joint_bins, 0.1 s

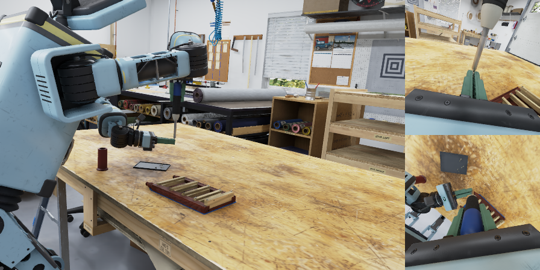R joints 128 15 -85 78 -79 100 4, 535 -49 325, 0 1 -100, 87 -49 0, 32. L joints 99 20 -115 110 -30 -69 -67, 526 -42 149, 87 -49 -8, -49 -87 2, 3. Torso joints 423. Base. Camera -310 -1119 447, 67 72 -19, 74 -67 6

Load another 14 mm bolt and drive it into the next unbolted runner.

128 128 128 128 128 128 128 0 128 128 128 128 128 128 128 8 128 128 128 128
